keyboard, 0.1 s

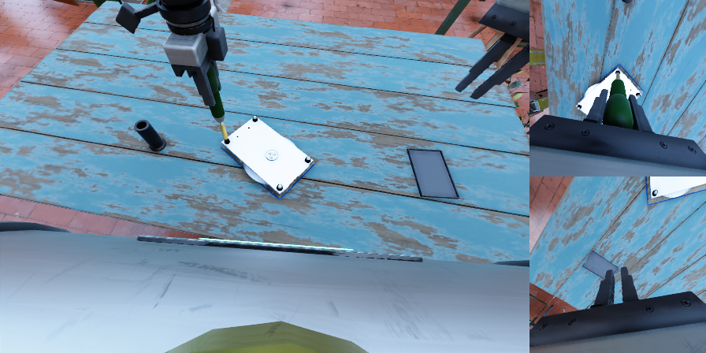R 322 209 257, 0 100 0, -72 0 70, 13. L -106 280 326, 2 100 0, 17 -1 99, 34. Base. Head 4 64. Camera 1242, 0 90 44, 100 0 0

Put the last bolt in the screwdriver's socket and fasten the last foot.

L> f1 x34
